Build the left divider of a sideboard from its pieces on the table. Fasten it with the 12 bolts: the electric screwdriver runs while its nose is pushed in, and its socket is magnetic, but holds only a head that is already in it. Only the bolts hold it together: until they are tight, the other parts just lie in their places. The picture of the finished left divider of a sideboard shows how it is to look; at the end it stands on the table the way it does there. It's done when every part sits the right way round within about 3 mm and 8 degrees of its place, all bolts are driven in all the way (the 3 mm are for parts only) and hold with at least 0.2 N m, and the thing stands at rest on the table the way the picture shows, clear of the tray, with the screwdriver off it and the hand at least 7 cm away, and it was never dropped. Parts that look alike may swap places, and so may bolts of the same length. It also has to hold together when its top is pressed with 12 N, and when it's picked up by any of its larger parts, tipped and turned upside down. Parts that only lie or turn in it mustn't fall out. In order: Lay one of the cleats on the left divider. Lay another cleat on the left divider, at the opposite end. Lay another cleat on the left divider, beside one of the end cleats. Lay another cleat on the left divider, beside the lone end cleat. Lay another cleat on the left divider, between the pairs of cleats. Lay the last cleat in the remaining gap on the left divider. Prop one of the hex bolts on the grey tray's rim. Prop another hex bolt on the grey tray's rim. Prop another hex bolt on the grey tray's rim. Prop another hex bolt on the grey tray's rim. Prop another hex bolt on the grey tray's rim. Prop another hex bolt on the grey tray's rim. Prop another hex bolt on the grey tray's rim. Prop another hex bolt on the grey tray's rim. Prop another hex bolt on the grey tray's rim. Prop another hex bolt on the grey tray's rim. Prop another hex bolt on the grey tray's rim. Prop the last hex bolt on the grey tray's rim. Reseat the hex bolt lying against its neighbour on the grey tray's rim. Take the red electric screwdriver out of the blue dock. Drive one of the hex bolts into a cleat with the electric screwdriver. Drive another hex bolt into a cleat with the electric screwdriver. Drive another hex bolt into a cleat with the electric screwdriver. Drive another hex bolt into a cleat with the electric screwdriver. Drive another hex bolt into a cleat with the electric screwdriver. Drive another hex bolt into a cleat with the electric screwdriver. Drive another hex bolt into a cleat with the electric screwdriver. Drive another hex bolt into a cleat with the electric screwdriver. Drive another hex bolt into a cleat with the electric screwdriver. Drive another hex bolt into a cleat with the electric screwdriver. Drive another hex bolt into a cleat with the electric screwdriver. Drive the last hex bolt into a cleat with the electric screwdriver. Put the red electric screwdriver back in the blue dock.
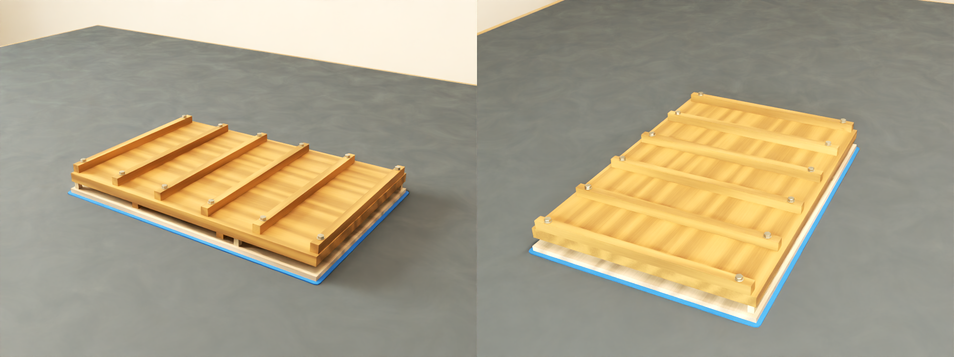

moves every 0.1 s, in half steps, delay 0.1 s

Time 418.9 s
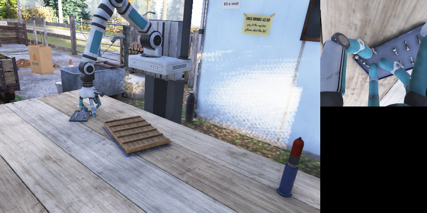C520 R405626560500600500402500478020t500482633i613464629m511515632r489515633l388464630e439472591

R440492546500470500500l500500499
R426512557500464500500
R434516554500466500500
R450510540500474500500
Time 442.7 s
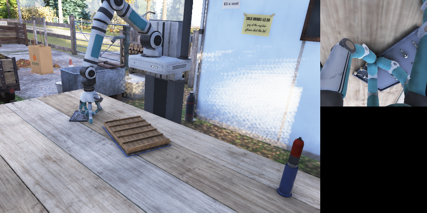C520 R408633556500600500400500502004t500493631i601467638m508510632r493506632l398467638e438477586

Ri508497494m505508501r496508501l492497493
Ri507498494m503504501r499504501
Rm500499500l493497494
Ri504499496m498497500l493497494
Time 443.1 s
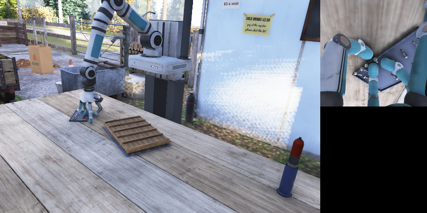C520 R408633556500600500400500502021t500484632i609465633m513518633r489514632l394466635e438477586

Rm497496500r500501501l494498494
Ri502499498l497499497
Ri502499498
Rr500501502l499500499
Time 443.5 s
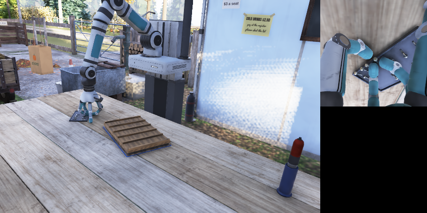C520 R408633556500600500400500502019t500483632i609465633m511515633r490514632l388464630e438477586

Ri504499496
hold
hold
Ri505498496
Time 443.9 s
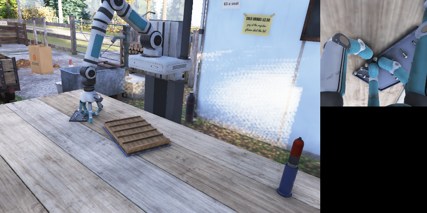C520 R408632556500600500400500502017t500483632i608465633m510513633r490514632l387464629e438477586

hold
hold
hold
hold
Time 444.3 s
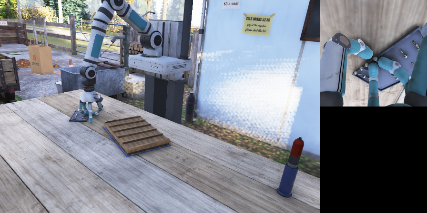C520 R408632556500600500400500502017t500483632i612464630m510513633r490514632l387464629e438477586

Rr500501502
hold
R501498502
R501496502
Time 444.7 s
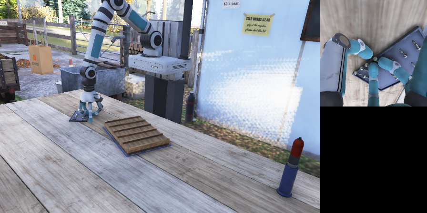C520 R408632556500600500400500502017t500483632i613463629m510513633r490513633l387464629e438477586

R494496500
R487498498r500501500
R485498499r500500499
R490498501
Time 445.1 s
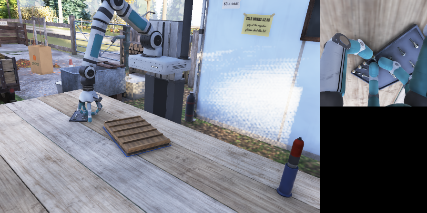C520 R407632556500600500400500502018t500483632i613463629m510513633r490514634l387464629e438477586

R494498502
hold
hold
hold
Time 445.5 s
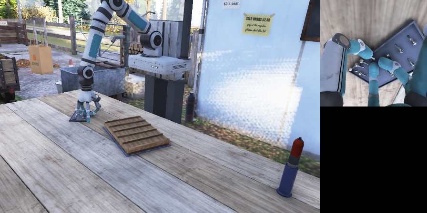C520 R405632556500600500400500502018t500483632i613463629m510513633r490514633l387464629e437477587

R503496501
R505494502
R505494502
hold
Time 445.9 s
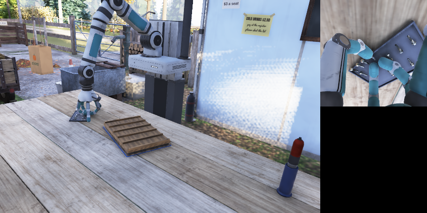C520 R406631556500600500400500502018t500483632i613463629m510513633r490514633l387464629e438477587

hold
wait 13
R503500503500496500500
R508502504500490500500
R512502504500486500500
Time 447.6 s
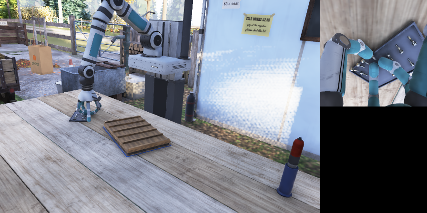C520 R406631556500600500400500501018t500483632i613463629m510513633r490514633l387464629e438477587

R512500504500484500500
R508500504500488500500
hold
hold
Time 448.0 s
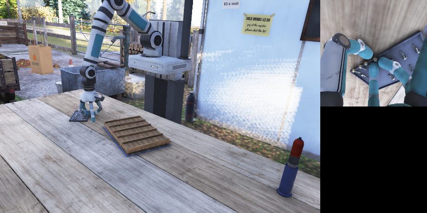C520 R408632556500600500400500490018t500483632i613463629m510513633r490514633l387464629e438477586

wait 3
Rt500503501m498497500r502496500
Rt500505501m497496500r503495500
Rt500505500
Rt500506499m497496499r504495499
Rt500506499m497496499r504495499
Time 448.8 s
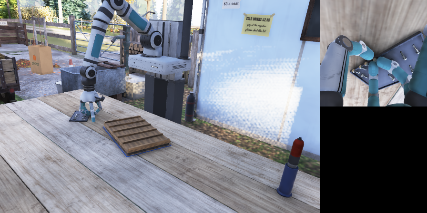C520 R408632556500600500400500490009t500488633i613463629m508510633r492510633l387464629e438477586

Rt500505500m496496499r501500499
Rt500505500m499500499
Rt500500499i499500501m498499498r502499498l501500501
Rt500500499i496502504m498499498r503497498l504501504
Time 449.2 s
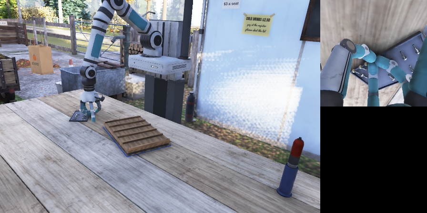C520 R408632556500600500400500490003t500493633i613463629m507508634r493508633l387464629e438477586

Rt500500498i494502505m497497498r504496498l505502505
Rt500501499i494502505l506502505
Ri495502504
Ri495502504m497499498l503501503
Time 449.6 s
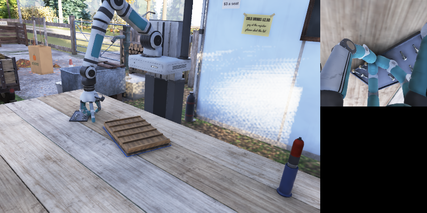C520 R408632556500600500400500490001t500493631i608465634m507507633r494507633l391465633e438477586

Rl504501503
Ri496501503l504501503
Rl502500501
Ri499500500m498499499r502499499l499500500
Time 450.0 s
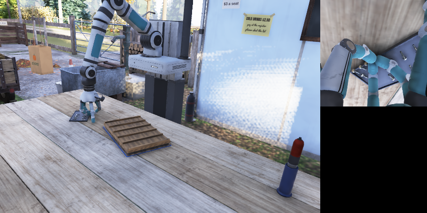C520 R408632556500600500400500490001t500493631i603467638m507507633r494507633l397466637e438477586

Rt500501500i501500499m499500500r501500500l498499498
Rt500499500m500501500r500501500l498500499
Rm501501500r499501500
Rt500498500
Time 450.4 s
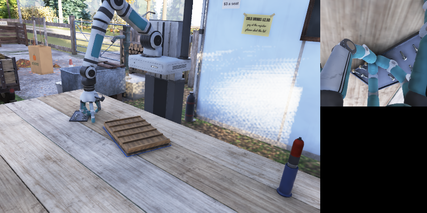C520 R408632556500600500400500490002t500493632i603467637m507507634r493507634l395466636e438477586

Rt500498500m501502500r499502500
Rt500494501i503499498m502504500r498504500l498499498
Rt500492500i506498495m503506499r497506499l496498496
Rt500493500i507497494m502505499l495498495
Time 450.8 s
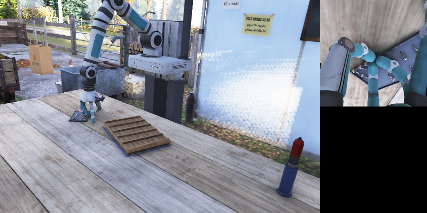C520 R408632556500600500400500490006t500490632i603467637m508509633r492509633l394466636e438477586

Rt500496501i507497495l495498495
Rt500498501
Ri503499498l497499498
hold
Ri501500499
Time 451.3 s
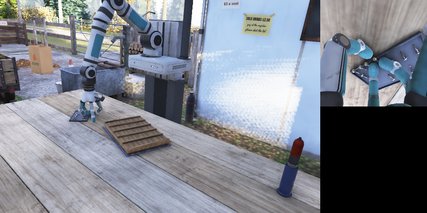C520 R408632556500600500400500490018t500483633i612463630m510514632r490514632l388464630e438477586

hold
hold
Ri503499497
hold
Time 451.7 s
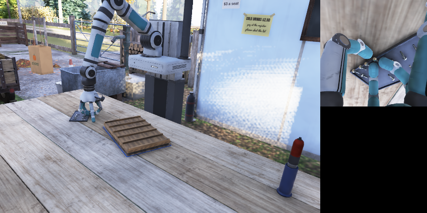C520 R408632556500600500400500490018t500483633i610464632m510514632r490514633l387463629e438477586

Ri504499496
hold
Ri502499498
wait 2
Ri501500499
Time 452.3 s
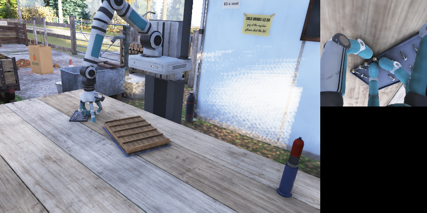C520 R408632556500600500400500490018t500483633i612463630m510514632r490514633l387463629e438477586

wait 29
R501496502t500499500m500501500r500501500
R501480502
R499460503
R492454513500488500500
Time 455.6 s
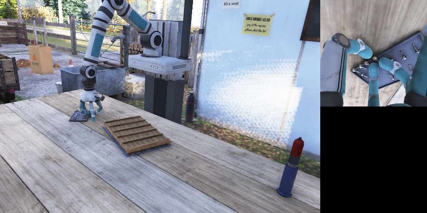C520 R408630556500600500400500490019t500482633i613463629m510514632r490514633l387463629e439475587

R481460530500474500500
R466482554500456500500
R455504572500440500500
R455514572500440500500
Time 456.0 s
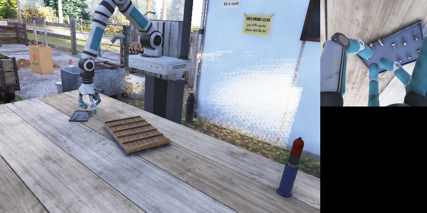C520 R404623562500600500404500471020t500482633i613463629m510515632r490515633l387463629e439470593

R465512558500452500500
R481506536500472500500
R494500515501490502500
R499498503501498502500
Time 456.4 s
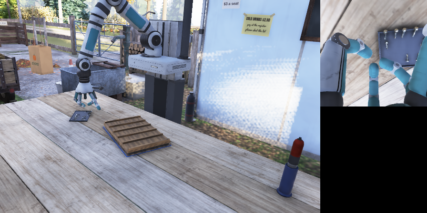C520 R397626575500600499420500440020t500482633i613463629m510515632r490515633l387463629e433471600

R500498500
hold
hold
hold
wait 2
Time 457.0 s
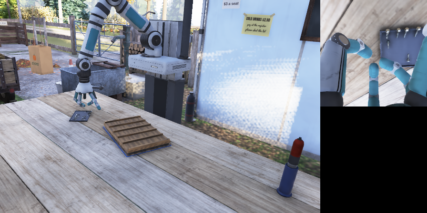C520 R396626575500600500421500439020t500482633i613463629m510515632r490515633l387463629e433471600

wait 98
R506504494
R516516480
R520522472
R518520477
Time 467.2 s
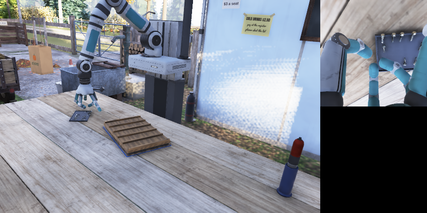C520 R398628572500600500421500439020t500482633i613463629m510515632r490515633l387463629e433472598

R511514488
R507512496
R503508501
R501504502
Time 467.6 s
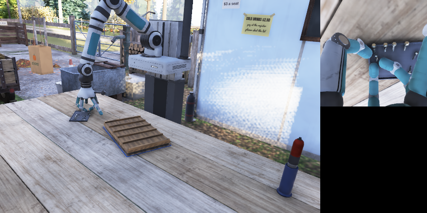C520 R401632569500600500421500439020t500482633i613463629m510515632r490515633l387463629e433475594

R501502502
hold
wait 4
Rt500502500m499499500r501498500
Rt500505500m497496500r503496500
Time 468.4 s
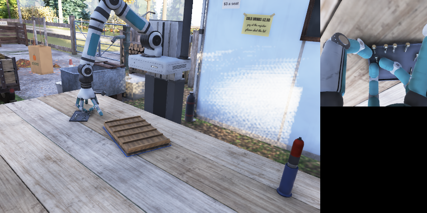C520 R401632569500600500421500439020t500482633i613463629m510515632r490515633l387463629e433476594

Rt500505500
Rt500505500m497496500r503496500
Rt500505500m497496500r503496500
Rt500505500m497496500r503496500
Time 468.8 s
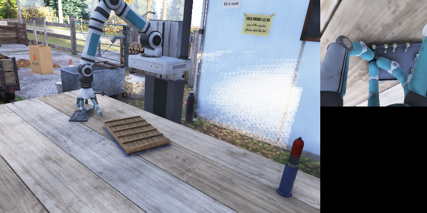C520 R401632569500600500421500439011t500487633i613463629m508511633r492511633l387463629e433476594

Rt500505500m497496500r503495500
Rt500505500m496495500r504495500
R501500502t500504500m496495501r505495501
Rt500502498i498500502m498499498r502499498l501500501
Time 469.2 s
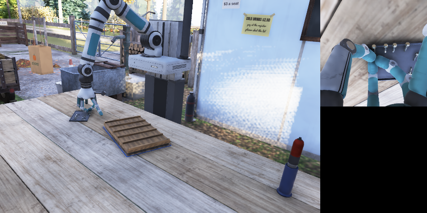C520 R400632569500600500421499439001t500493634i613463629m506507634r494506634l387463629e433476594

Rt500502496i495501504r503500496l503501503
Ri495502505l504502504
Rt500504497i495502504m497497497r504498497l505502504
Rt500504499i495502504m496497499
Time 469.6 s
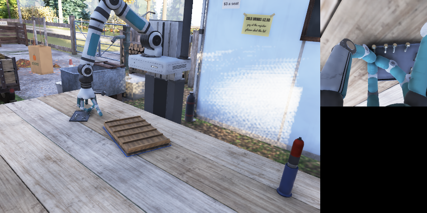C520 R400632569500600500421500439001t500493632i609465633m506507633r494506633l390464632e433476594

Ri497501502
R497500497i496501503l505501503
R491500492i496501503l505501504
R488500489
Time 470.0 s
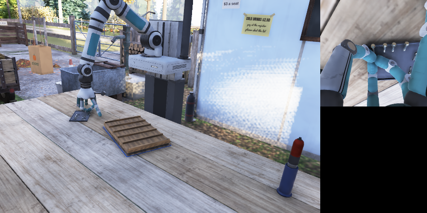C520 R400632569500600500421499439000t500494633i604466636m506506634r493505633l395466635e433476594

R488500489
R488500489
R487500487
R491500492
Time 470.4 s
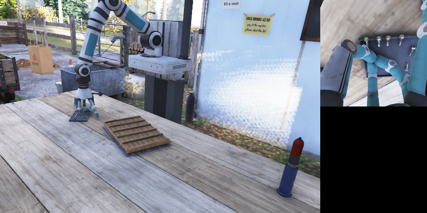C520 R397632566500600500421500439000t500494633i602467638m506506634r493505634l398467638e432477593

hold
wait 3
Rl499500499
Rt500501498i505498496m498499498r503499498l495499496
Rt500499499i508497494m499500499r502500499l492498494
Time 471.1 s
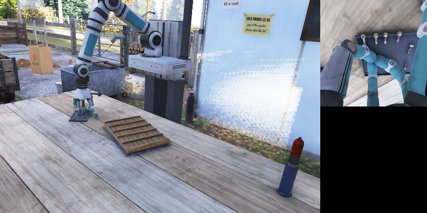C520 R396632565500600500421500439000t500494633i602467638m506506634r493505634l398467638e432478593

Rt500496499i509497493m501503499r500503499l492497493
Rt500493500i507498494m502505500r498506500l494498495
Rt500491500m504508500r496509500l497499497
Rt500492500r497507500l496499496
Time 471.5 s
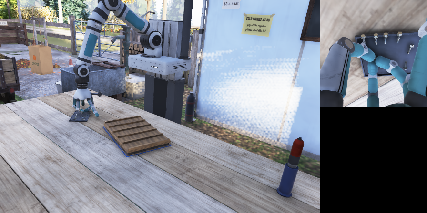C520 R396632565500600500421500439007t500489633i611464631m508509633r492509633l391464633e432478593

Ri503499497
Rm501502500
Rl498499498
hold
R501496502
R501490502l496499496
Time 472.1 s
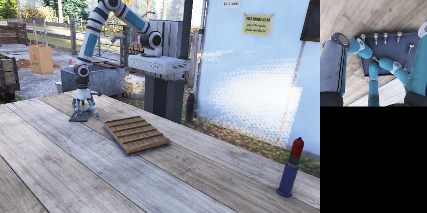C520 R396632565500600500421500439019t500482632i612464630m510515633r490514633l390464632e432478593

hold
R500494500
hold
hold
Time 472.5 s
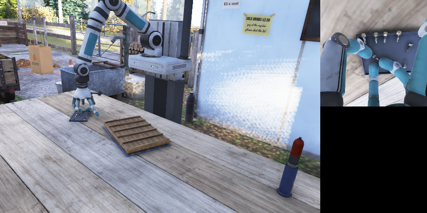C520 R396631565500600500421500439019t500482632i612464630m510515633r490514633l390464632e432477593

hold
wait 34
R501500502502500495500
R499504503505498484500
R499506503506498479500
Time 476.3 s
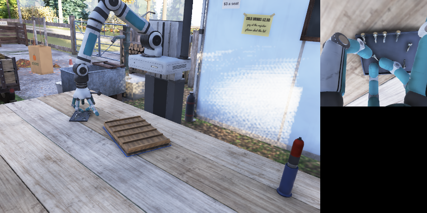C520 R396631565503600501421503439019t500482632i612464630m510515633r490514633l390464632e432477593

R501506502
R503504501
R501502502
R501502502
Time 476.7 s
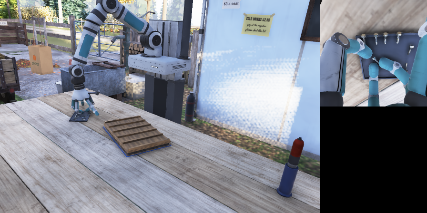C520 R397633565510599503422510439020t500482632i612464630m510515633r490514633l390464632e429481593

hold
hold
hold
R501498502499500498500
Rr499501500
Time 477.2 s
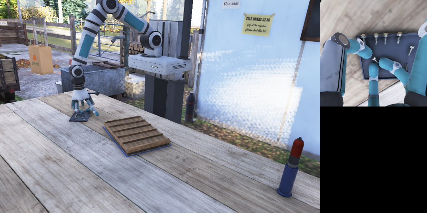C520 R396633565510599503422510439019t500482632i612464630m510515633r490514633l390464632e429481592

hold
hold
Rt500501500i501500499m499498500r501499500l498499498
Rt500505500m497496500r503496500
Rm497496500
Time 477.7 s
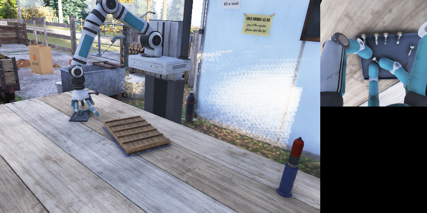C520 R396633565511599503422510439020t500482632i612464630m510514633r489515633l390464631e429481593

Rt500505500m497495499r503496500
Rt500505500m497495499r503496500
Rt500505500m497496500r503496500
Rt500505500m497496500r503496500
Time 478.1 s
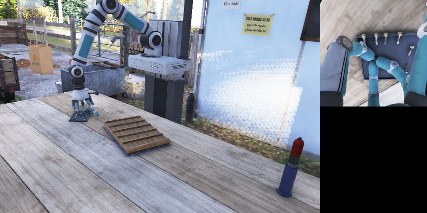C520 R396633565511599503422510439008t500488632i611464631m507509633r492510633l389464631e429481593

Rt500505500m496496501r500500499
R501500502t500501499m498499498r502499498
Rt500501497i500500499m498500497r503498497l500500499
Rt500500498i499500501m499501498l502501501
